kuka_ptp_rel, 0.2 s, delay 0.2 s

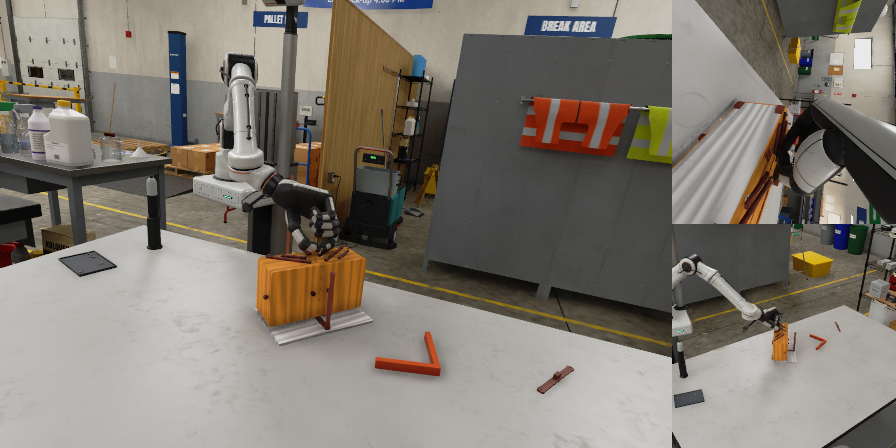R joints -51 46 85 -82 -56 12, 410 704 162, 33 70 -63, -91 42 0, 0, tips 25 55 154, 26 77 156, 9 62 101, -14 58 90, -30 56 81. Torso joints 532. Base. Camera 1133 1188 503, -81 -51 -30, -55 83 10

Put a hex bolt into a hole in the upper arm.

PTP_REL {A1 0.16, A2 -0.31, A3 2.42, A4 5.25, A5 -0.57, A6 -6.95}
